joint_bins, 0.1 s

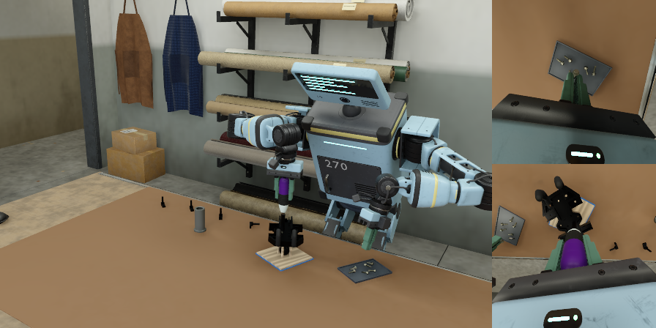R joints 130 19 -87 86 -81 97 -127, 534 -60 222, 0 0 -100, 26 -97 0, 34. L joints 105 57 -81 126 71 -79 137, 461 212 85, 23 -14 -96, -89 36 -27, 4. Torso joints 360. Base. Camera 1859 638 822, -80 -51 -31, -54 84 2

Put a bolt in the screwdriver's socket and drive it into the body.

128 128 128 128 128 128 128 1 122 129 136 124 140 144 137 1 128 128 128 128
